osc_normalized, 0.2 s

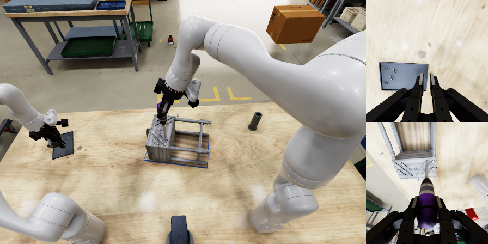R 379 38 332, 10 37 -92, -96 26 0, 33. L 423 532 94, 0 -14 -99, -93 -36 5, 12. Camera -84 -5 821, 63 -4 -77, -7 -100 0

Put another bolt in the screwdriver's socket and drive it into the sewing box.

[0.000, 0.000, 0.000, 0.000, 0.000, 0.000, 0.49, -0.028, 0.196, -0.098, 0.120, 0.005, 0.051, 0.72]
